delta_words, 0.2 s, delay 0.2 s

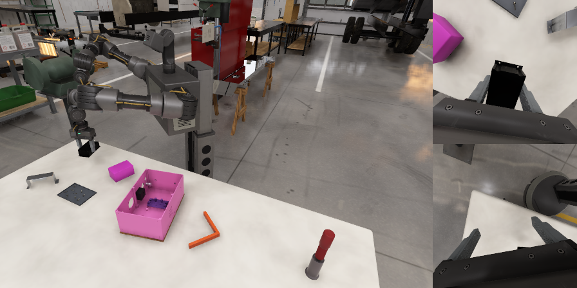R -717 616 1318, 0 100 0, 99 0 16, 110. L -653 723 1073, 0 100 -1, -99 0 14, 58. Base. Camera 838, 2 53 85, 100 -4 0

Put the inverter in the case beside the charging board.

R left 2 up 1 near 49 ccw 5 L right 19 up 1 near 43 ccw 5 close 12 B500500607
